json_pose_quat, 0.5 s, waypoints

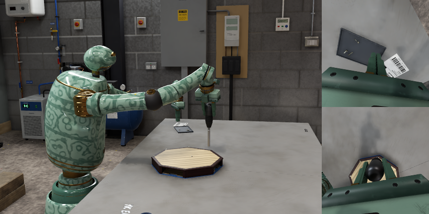R 697 -144 984, 13 24 -96, 87 -49 -1, 36. L 585 450 820, -1 -1 -100, -31 95 -1, 2. Base. Camera 417 -1952 1373, 3 98 -19, 100 -3 -2
{"right": {"position": [0.697, -0.144, 0.984], "rotation": [0.073, -0.855, -0.500, -0.117], "gripper": 0.036}, "left": {"position": [0.585, 0.450, 0.820], "rotation": [0.006, 0.159, -0.987, 0.006], "gripper": 0.002}, "base": [0.000, 0.000, 0.000]}

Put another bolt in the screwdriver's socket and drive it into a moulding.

{"right": {"position": [0.677, -0.068, 0.991], "rotation": [0.101, -0.847, -0.492, -0.172], "gripper": 0.026}, "left": {"position": [0.592, 0.450, 0.813], "rotation": [0.058, 0.511, -0.856, 0.045], "gripper": 0.000}}
